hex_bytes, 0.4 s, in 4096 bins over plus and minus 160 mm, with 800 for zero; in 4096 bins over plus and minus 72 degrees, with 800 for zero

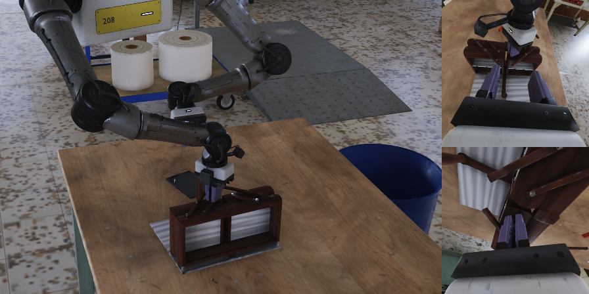R 3 995 1615, 0 100 0, 85 1 -52, 6. L -53 901 1769, 32 36 -88, -94 0 -34, 54. Base. Camera 1174, 1 46 89, 100 -2 0

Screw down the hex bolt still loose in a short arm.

8048037F48038035E1C6B8008008008008008006C9800800800
